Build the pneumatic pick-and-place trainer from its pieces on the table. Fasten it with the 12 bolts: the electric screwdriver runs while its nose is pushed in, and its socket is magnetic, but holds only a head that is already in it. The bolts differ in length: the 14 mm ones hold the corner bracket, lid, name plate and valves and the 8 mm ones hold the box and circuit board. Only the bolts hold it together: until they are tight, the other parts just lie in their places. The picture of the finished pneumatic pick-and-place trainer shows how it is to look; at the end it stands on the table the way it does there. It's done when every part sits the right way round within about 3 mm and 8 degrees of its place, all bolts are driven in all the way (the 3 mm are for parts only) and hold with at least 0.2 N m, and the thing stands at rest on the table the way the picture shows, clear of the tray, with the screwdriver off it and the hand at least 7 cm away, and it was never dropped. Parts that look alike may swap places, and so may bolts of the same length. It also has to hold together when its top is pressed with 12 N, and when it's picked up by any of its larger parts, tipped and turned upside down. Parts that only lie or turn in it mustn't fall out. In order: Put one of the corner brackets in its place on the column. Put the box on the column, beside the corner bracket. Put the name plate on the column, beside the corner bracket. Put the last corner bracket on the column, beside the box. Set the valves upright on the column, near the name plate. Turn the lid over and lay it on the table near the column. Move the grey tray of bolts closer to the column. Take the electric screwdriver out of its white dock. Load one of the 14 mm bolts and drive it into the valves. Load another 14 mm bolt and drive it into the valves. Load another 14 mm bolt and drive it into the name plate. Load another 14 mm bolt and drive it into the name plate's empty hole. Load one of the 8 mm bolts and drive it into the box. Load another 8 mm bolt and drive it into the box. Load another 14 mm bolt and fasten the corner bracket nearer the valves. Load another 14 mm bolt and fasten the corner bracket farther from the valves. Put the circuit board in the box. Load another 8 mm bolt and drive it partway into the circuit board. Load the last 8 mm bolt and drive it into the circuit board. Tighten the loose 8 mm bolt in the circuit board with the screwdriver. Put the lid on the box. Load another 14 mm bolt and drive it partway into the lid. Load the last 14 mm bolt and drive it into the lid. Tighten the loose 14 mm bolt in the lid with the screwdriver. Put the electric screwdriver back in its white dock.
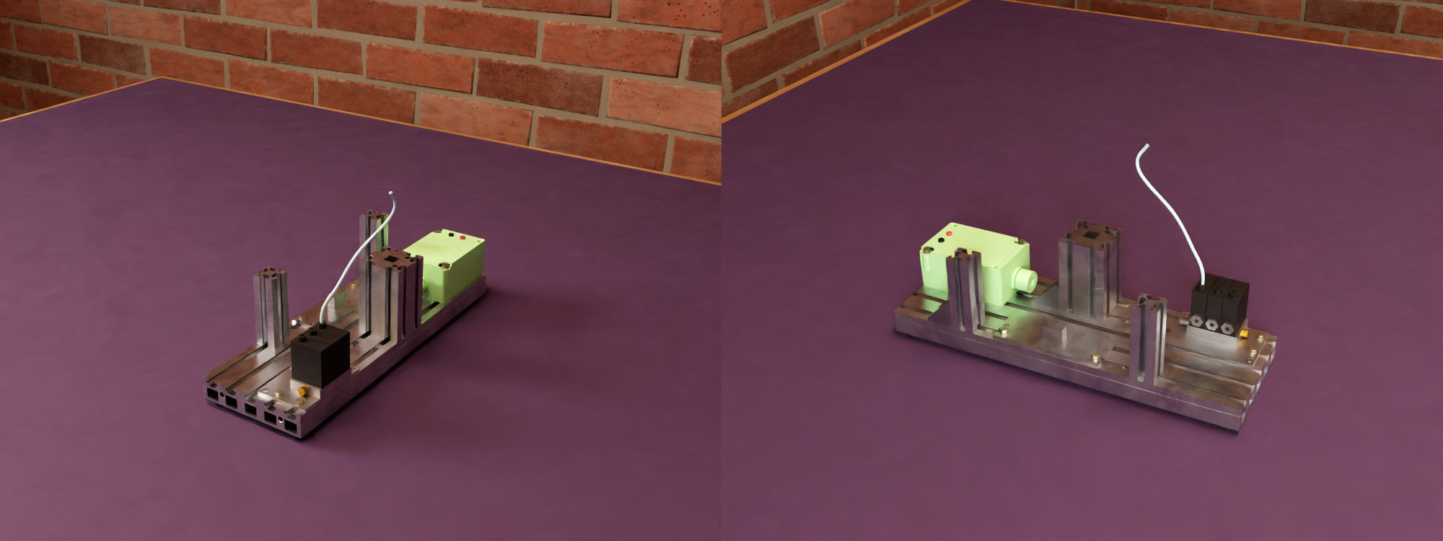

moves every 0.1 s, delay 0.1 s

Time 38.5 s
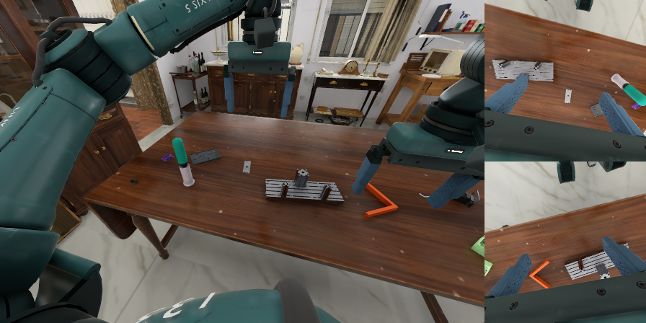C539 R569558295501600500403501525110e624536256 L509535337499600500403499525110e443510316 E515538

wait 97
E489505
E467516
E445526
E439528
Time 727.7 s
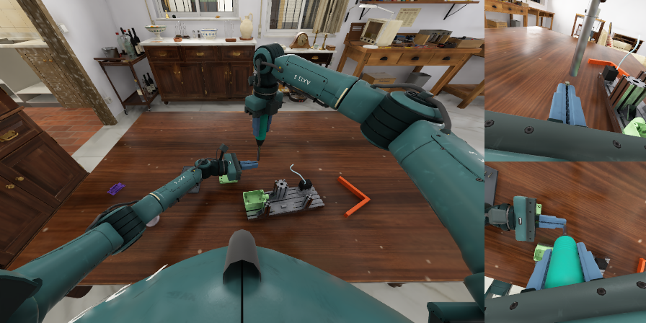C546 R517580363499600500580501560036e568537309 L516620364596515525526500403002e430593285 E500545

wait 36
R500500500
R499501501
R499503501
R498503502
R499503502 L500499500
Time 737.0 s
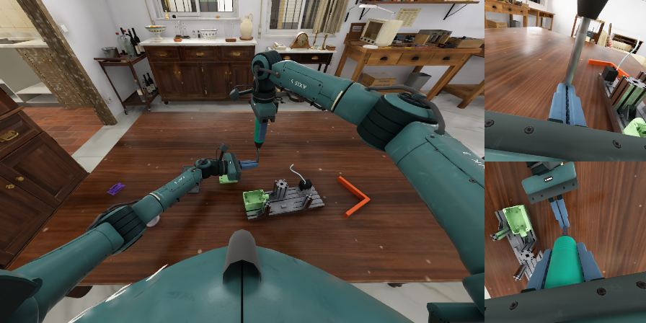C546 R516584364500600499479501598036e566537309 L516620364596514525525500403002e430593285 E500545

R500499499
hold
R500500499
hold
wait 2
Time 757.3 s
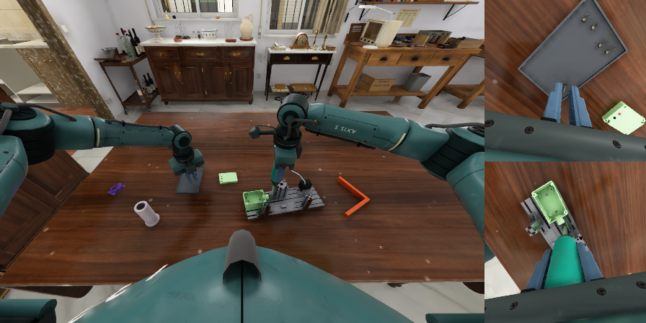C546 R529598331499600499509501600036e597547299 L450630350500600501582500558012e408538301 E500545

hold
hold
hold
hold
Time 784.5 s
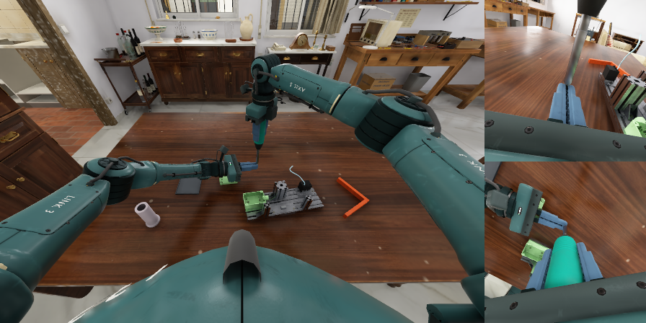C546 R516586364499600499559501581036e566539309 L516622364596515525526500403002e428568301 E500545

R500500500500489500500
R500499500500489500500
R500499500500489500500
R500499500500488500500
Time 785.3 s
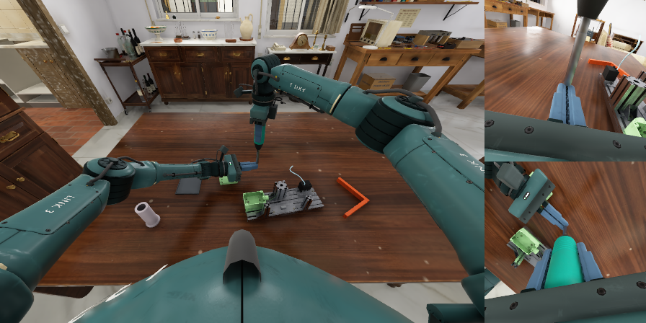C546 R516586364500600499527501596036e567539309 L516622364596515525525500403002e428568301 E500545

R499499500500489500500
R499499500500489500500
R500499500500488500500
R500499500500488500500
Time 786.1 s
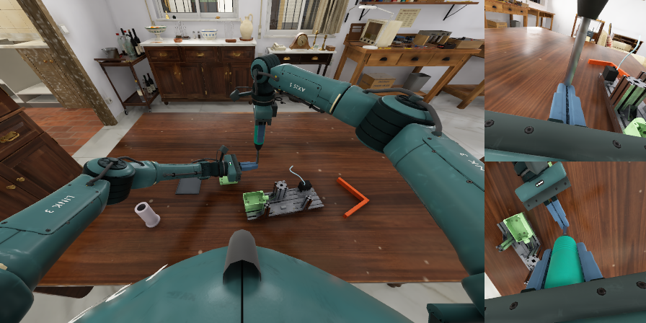C546 R516586364500600499494501600036e567538309 L516622364596514525525500403001e428568301 E500545

R500499500500489500500
R500499500500489500500
R500499500500492500500
R500499500500496500500
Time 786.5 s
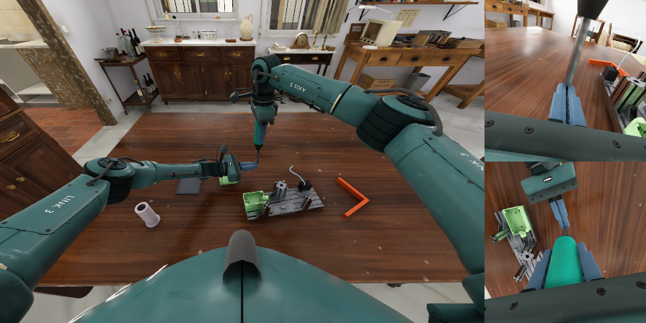C546 R516586364500600499480501598036e567538309 L516622364596515525526500403002e428568301 E500545

R500499500500498500500
hold
R500499500
R500500500
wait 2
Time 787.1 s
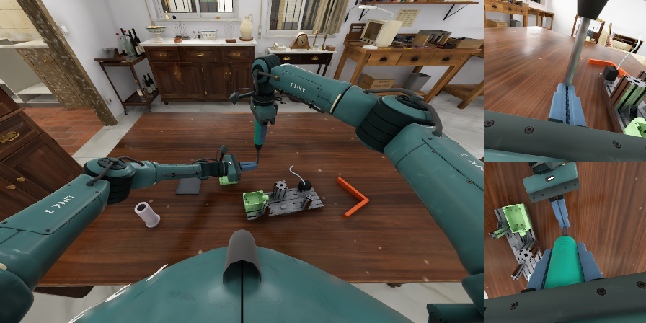C546 R516586364500600499478501598036e567538309 L516622364596515525526500403002e428568301 E500545

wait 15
L500499499500500500514
L500500499500500500512
L500500500
R500499499
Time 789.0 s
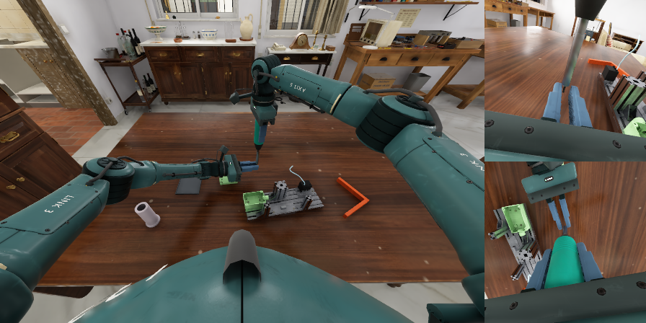C546 R516587364500600499478501598036e567538309 L516622364596515525526500403014e428568301 E500545

hold
L498500499
L495500499e498496501
L489498498
R500497500 L483496496500500501505
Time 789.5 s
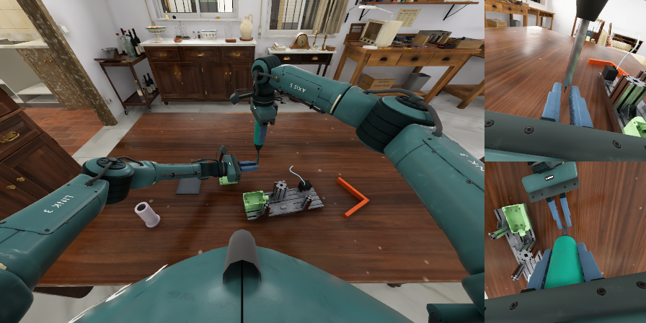C546 R516587364500600499478501598036e567538309 L514622364596515525525500403014e426567301 E500545

R499496497 L476494494499499502500
R499495493500501500500 L469489492497497505511
R500494485500503500500 L462484491495496508500
R500491475500505500500 L457481490494494511508e456458492
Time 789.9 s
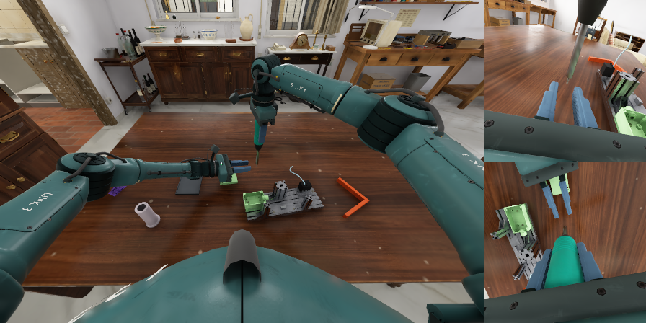C546 R515586362500600499479501598036e569538308 L503619361594520528529498404026e412559299 E500545

R500489464500506500500 L455479489493493513500
R500488456499508500500 L454476489492493514508
R500487451499509500500 L453475489491493514500
R499488450499509500500 L453476488491493514508
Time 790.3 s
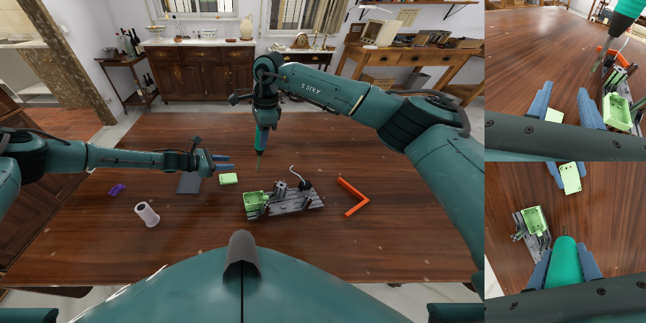C546 R515581347500600499489501599036e580538306 L484609356585540534539495408042e396537293 E500545

R500489456499508500500 L459479489493493512500e483453481
R500491464500506500500 L466483491494495510500
R500492470500505500500 L472487493495496508500e494468487
R500493473499505500500e508489496 L474487494495496508507e492477485
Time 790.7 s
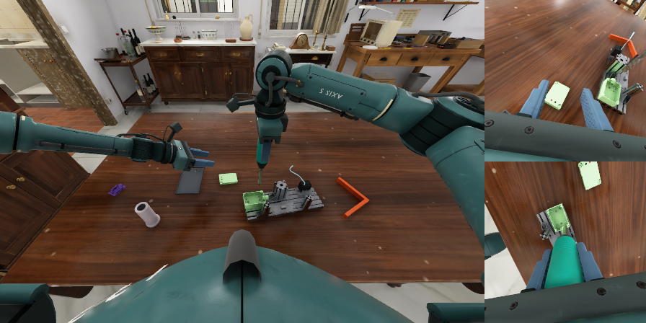C546 R515578330500600500499500600036e586537304 L468601352574556536548493413050e391520286 E500545

R500496475499505500500 L474487493495496508500e487485481
R499499478499504500500 L474488493495496508500e486490480
R499500481500503500500 L474488494495496508500e486493480
R500503482500503500500 L471486492495496509503
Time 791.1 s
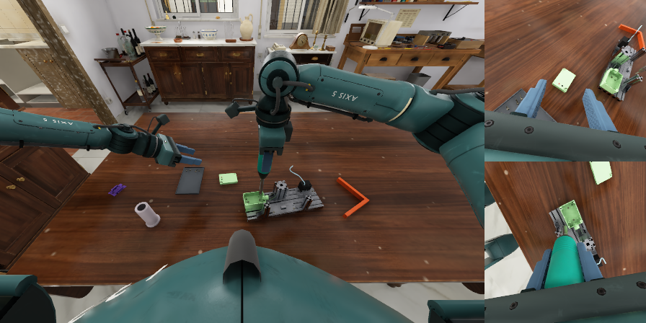C546 R515577321500600499505501600036e588535304 L459596349567565537553493416057e387516280 E500545

R500511485500503500500 L464482490494494511500
R500520489 L457479489492493513500
R500527495 L452478489492492514500
R500528499 L453478489492492514500e484501472
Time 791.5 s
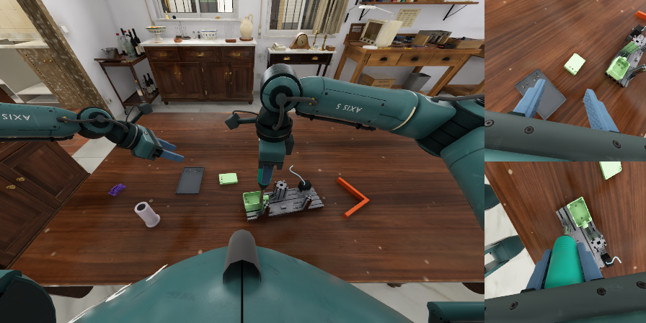C546 R515583314499600500509501600036e589539303 L442587345551579535562495422060e378512265 E500545

R500523500 L457479489492493513500e487506477
R500516500 L463481491493494511500e491507483
R501509500e502503499 L474487493495496508500
R501504500 L484492496497497505500e497503495
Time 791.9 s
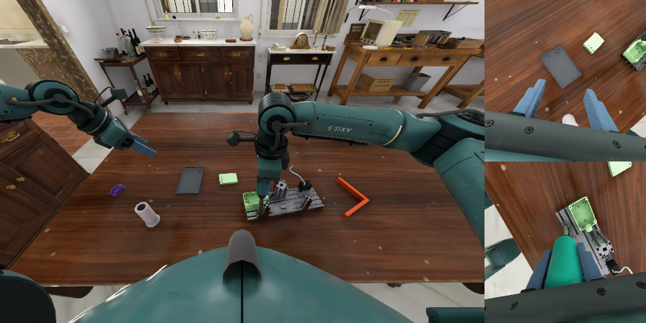C546 R515591314500600499509501600036e590542303 L427579341536588532569498428060e374514259 E500545

L493496498
hold
L500499500
R500499500
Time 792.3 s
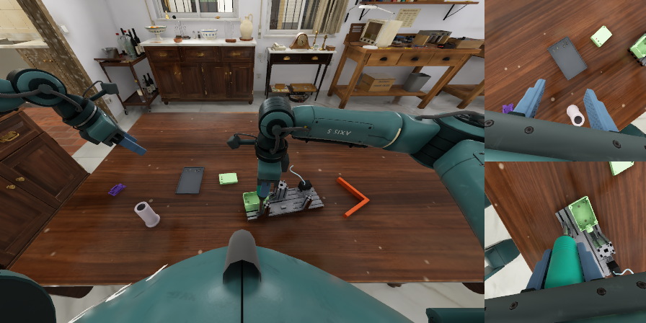C546 R515593314499600499508501600036e590543302 L423577340531590530571499430060e373515257 E500545

hold
hold
hold
hold
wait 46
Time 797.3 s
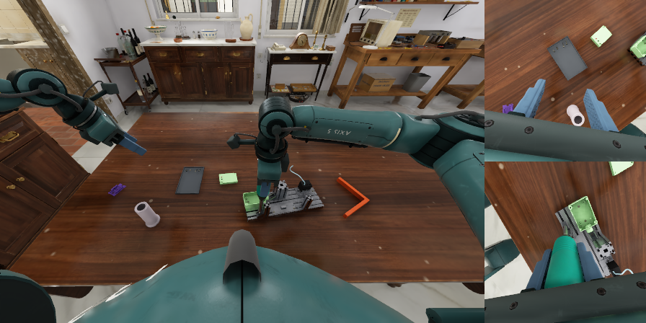C546 R515593314499600499508501600036e590543302 L423577340531590530571499430060e373515257 E500545

hold
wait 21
R500500500
R500501500
R500503499
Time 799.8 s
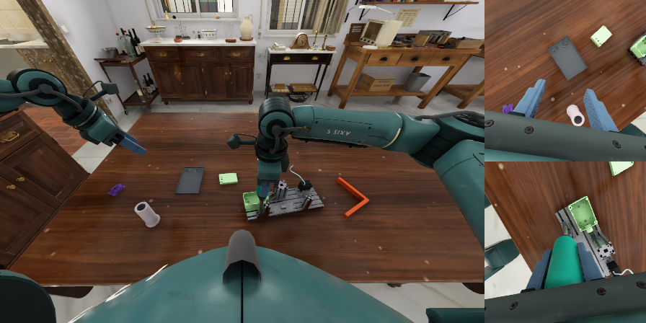C546 R515593314500600499508501600036e590543302 L423577340531590530571499430060e373515257 E500545

R499504499
R499504499
hold
R500501500
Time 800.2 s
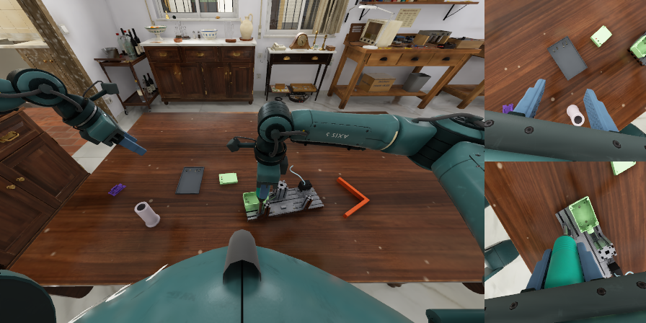C546 R515595314500600499508501600036e590544302 L423577340531590530571499430060e373515257 E500545

hold
R500500500
R500500500
hold
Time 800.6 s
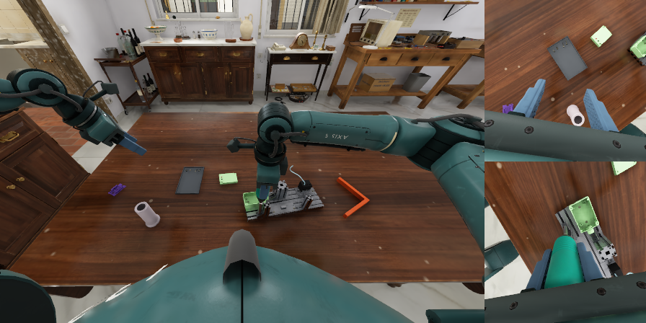C546 R515596314500600499508501600036e590544302 L423577340531590530571499430060e373515257 E500545

R500500500
R500500500
hold
R500500500
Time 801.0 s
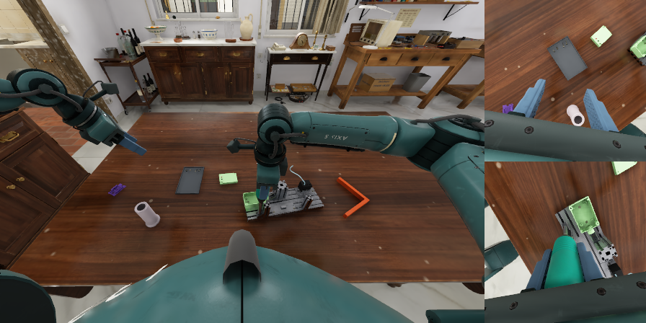C546 R515596314500600499508501600036e590544302 L423577340531590530571499430060e373515257 E500545

R500500500
R500501500
R500502500
R500502500
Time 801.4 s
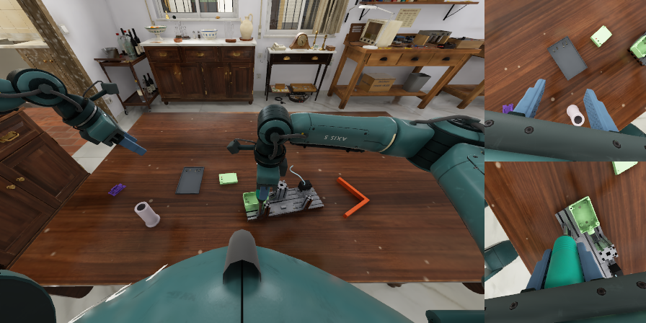C546 R515597314499600499508501600036e590545302 L423577340531590530571499430060e373515257 E500545

R500502500
R500501500
R500501500
R500501500
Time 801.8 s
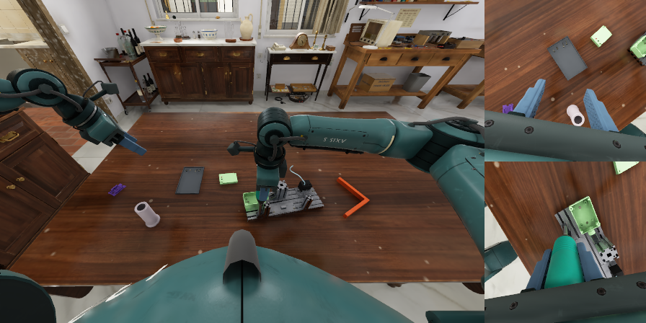C546 R515598314500600499508501600036e590545302 L423577340531590530571499430060e373515257 E500545

hold
R500499500
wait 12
R500501500
R500504500
R500506500
R500506500
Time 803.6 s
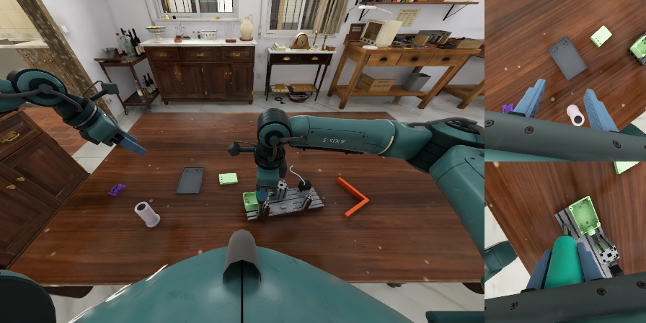C546 R515599314500600499508501600036e590546302 L423577340531590530571499430060e373515257 E500545

R500505500
hold
R500505500
hold
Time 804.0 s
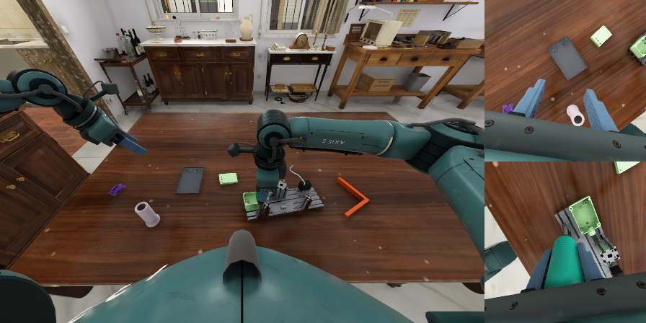C546 R515599314500600499508501600036e590546302 L423577340531590530571499430060e373515257 E500545

R500506500
R500505500500501501500
R500506500
hold
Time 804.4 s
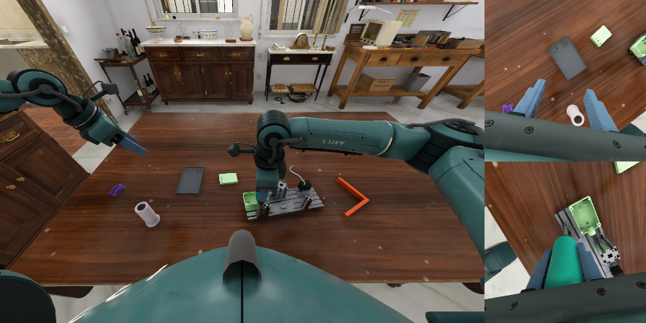C546 R515599314499600499509501600036e590546302 L423577340531590530571499430060e373515257 E500545

hold
hold
hold
hold
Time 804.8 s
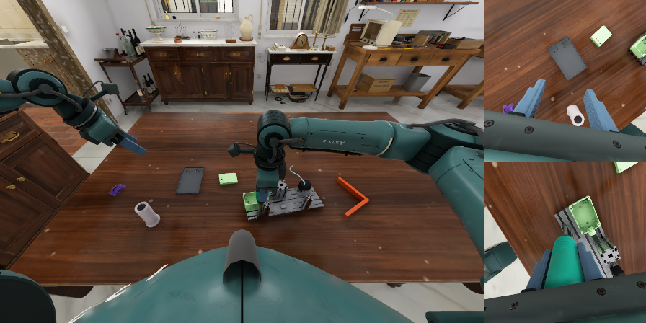C546 R515599314500600499509501600036e590546302 L423577340531590530571499430060e373515257 E500545

hold
R499506500
hold
hold
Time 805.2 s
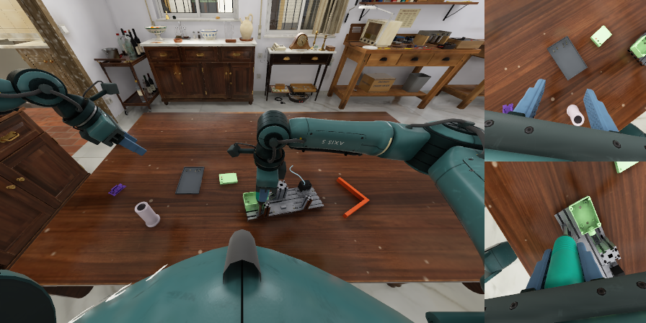C546 R515600314500600499509501600036e589546302 L423577340531590530571499430060e373515257 E500545

R500506500
hold
hold
hold
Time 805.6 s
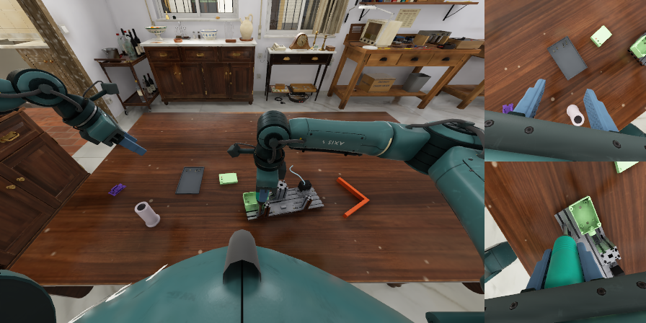C546 R515600314500600499509501600036e590546302 L423577340531590530571499430060e373515257 E500545

hold
hold
R500506500
hold
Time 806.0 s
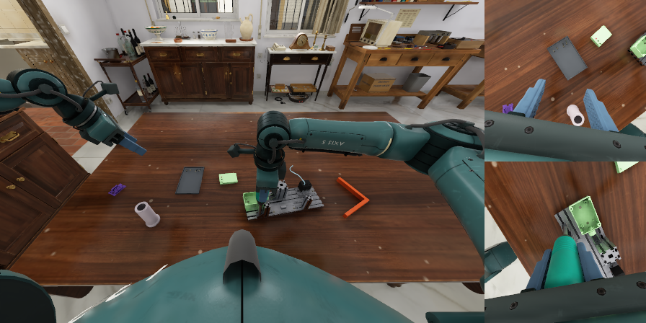C546 R515600314500600499509501600036e590546302 L423577340531590530571499430060e373515257 E500545

hold
hold
R499506500
hold
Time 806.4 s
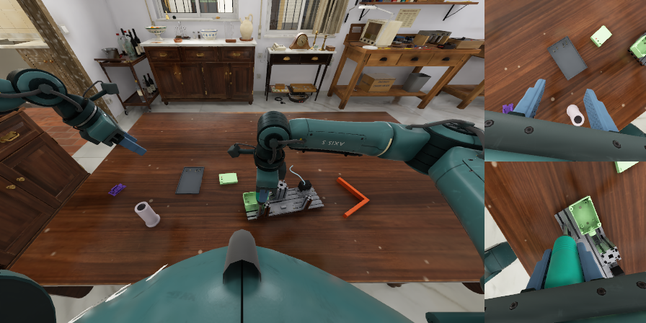C546 R515600314500600499509501600036e590547302 L423577340531590530571499430060e373515257 E500545

hold
R500506500
hold
hold
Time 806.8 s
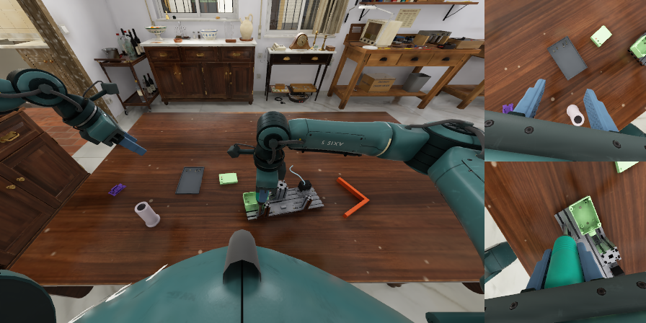C546 R515600314500600499509501600036e590547302 L423577340531590530571499430060e373515257 E500545

hold
hold
R499506500
hold
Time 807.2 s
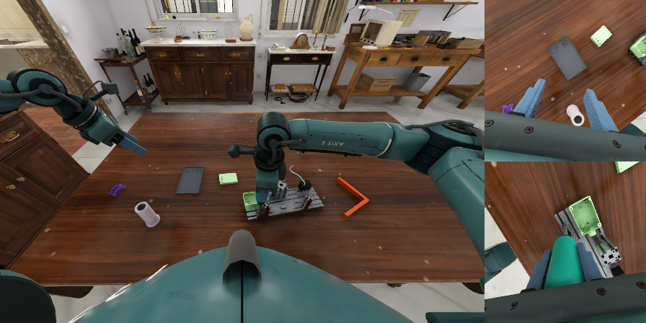C546 R515600314500600499509501600036e590547302 L423577340531590530571499430060e373515257 E500545

hold
R500506500
hold
hold
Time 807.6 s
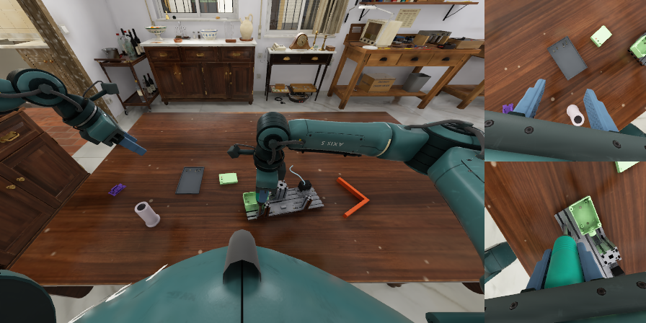C546 R515600314500600499509501600036e590547302 L423577340531590530571499430060e373515257 E500545

hold
hold
hold
hold
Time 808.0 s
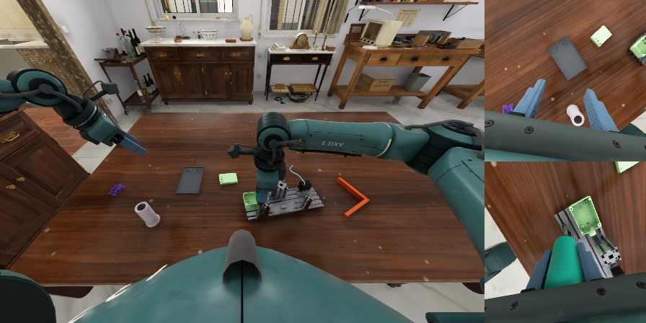C546 R515600314500600499509501600036e590547302 L423577340531590530571499430060e373515257 E500545

hold
Re499528496
hold
hold
hold
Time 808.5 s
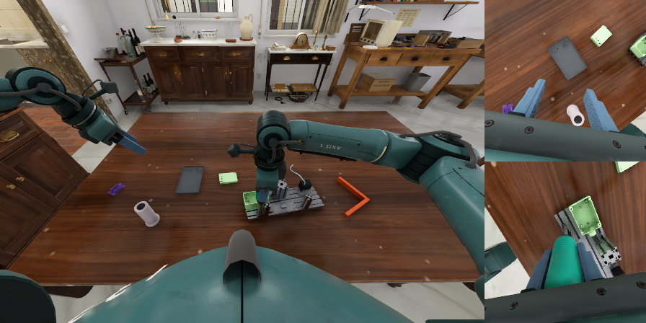C546 R515600314500600499509501600036e589552302 L423576340531590530571499430060e373515257 E500545

hold
hold
hold
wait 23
R499505500 L497503501499497500500
